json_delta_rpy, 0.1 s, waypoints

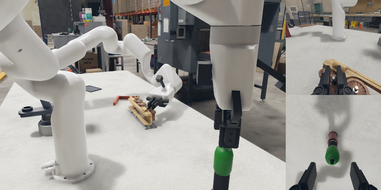R 316 -697 1017, 0 0 -100, -50 -86 0, 62. L 438 -73 849, -77 -63 -15, -63 78 -2, 11. Camera 37 -1019 1201, 34 90 -29, 94 -35 -1

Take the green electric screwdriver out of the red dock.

{"left": {"position": {"x": 0.0, "y": -0.1, "z": 15.5}, "rotation": {"roll": 0.6, "pitch": 0.4, "yaw": 0.0}}}
